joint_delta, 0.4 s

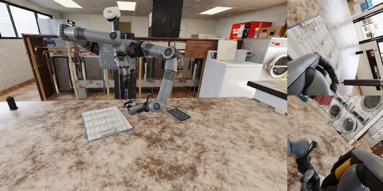R joints 106 24 -79 97 -110 65 -111, 410 220 1024, 3 3 -100, 82 57 4, 27, tips 17 27 123, 26 70 124, 6 70 124, -14 42 56. L joints 62 76 -123 89 19 69 143, 409 218 859, -55 -83 9, -69 51 51, 0, tips 17 -40 107, 24 -49 108, 6 -44 70, -13 -41 62. Torso joints 631. Base. Camera 1150 526 1245, -90 -23 -38, -26 97 2

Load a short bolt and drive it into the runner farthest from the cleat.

R503504505501506503496485t504533487i500484496m499483493r500500500 L494485501452503530504500t500503500i501494500m500500503r500501503
